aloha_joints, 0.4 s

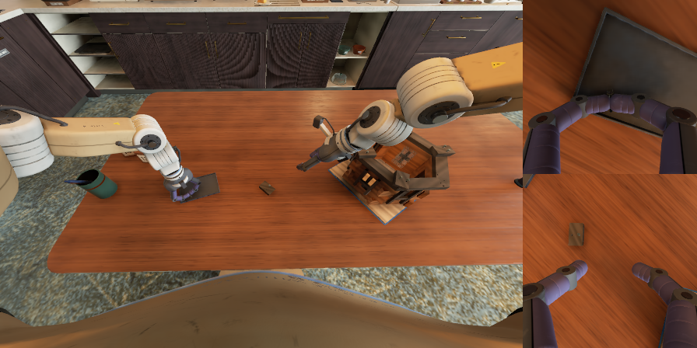R joints 116 32 -126 119 -38 -10 -144, 432 -140 182, 35 35 -87, 71 -71 0, 48, tips 0 -33 146, 0 32 146. L joints 83 30 -113 84 -63 -5 -82, 406 274 1, 0 1 -100, 70 -71 -1, 0, tips 0 7 129, 0 -6 130. Torso joints 497. Base. Head 0 55. Camera 94 0 596, 57 0 -82, 0 -100 0
[1.450, 0.525, -1.967, 1.458, -1.096, -0.079, -1.424, 0.00, 0.000, 0.007, 0.129, 0.000, -0.006, 0.130, 2.020, 0.558, -2.194, 2.069, -0.658, -0.176, -2.506, 0.38, 0.000, -0.033, 0.146, 0.000, 0.032, 0.146, 0.497, 0.000, 0.000, 0.000, 0.000, 0.961]

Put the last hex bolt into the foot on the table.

[1.443, 0.542, -1.916, 1.475, -1.142, -0.095, -1.429, 0.00, 0.000, 0.004, 0.127, 0.000, 0.000, 0.126, 2.023, 0.558, -2.193, 2.070, -0.661, -0.173, -2.503, 0.38, 0.000, -0.033, 0.146, 0.000, 0.033, 0.146, 0.496, 0.000, 0.000, 0.000, 0.001, 0.961]
